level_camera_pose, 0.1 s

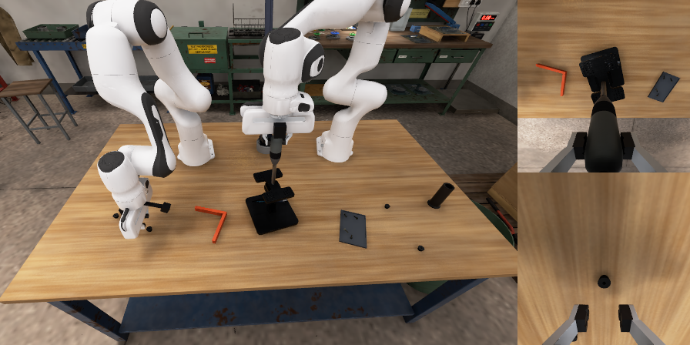R -400 705 486, 0 100 0, 6 0 -100, 32. L 59 411 570, 0 100 1, 100 0 6, 36. Camera 770, 1 69 72, 100 -1 0
R400676372500600500506500400032 L515603392500600501600500506036

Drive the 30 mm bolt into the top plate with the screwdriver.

L515604393500600500600500506026
